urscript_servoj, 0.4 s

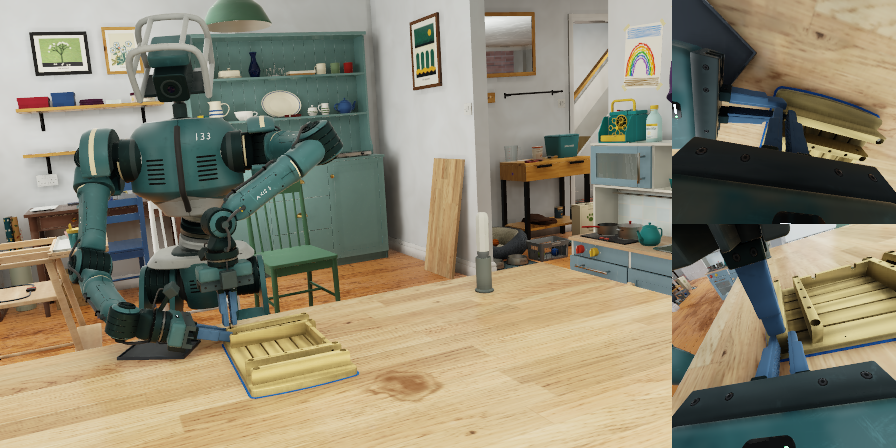R joints 36 1 -36 51 95 -74 86, 468 96 29, -21 92 -32, 97 22 0, 13. L joints 95 24 -121 93 93 -61 84, 460 107 59, 0 0 -100, -29 96 0, 6. Torso joints 382. Base. Camera 1702 215 447, -98 11 -16, 12 99 -8
servoj([0.6350, 0.0202, -0.6356, 0.8901, 1.6521, -1.2918, 1.5078]) # right
rq_move(225) # right
servoj([1.6529, 0.4263, -2.1041, 1.6294, 1.6255, -1.0707, 1.4688]) # left
rq_move(240) # left
set_torso([0.382])
set_base([0.000, 0.000, 0.0000])

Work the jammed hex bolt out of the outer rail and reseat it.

servoj([0.6330, 0.0269, -0.6468, 0.9027, 1.6386, -1.2871, 1.5213]) # right
rq_move(255) # right
servoj([1.6684, 0.4312, -2.0956, 1.6359, 1.6417, -1.0864, 1.4624]) # left
rq_move(255) # left
set_torso([0.376])
set_base([0.000, 0.000, -0.0002])
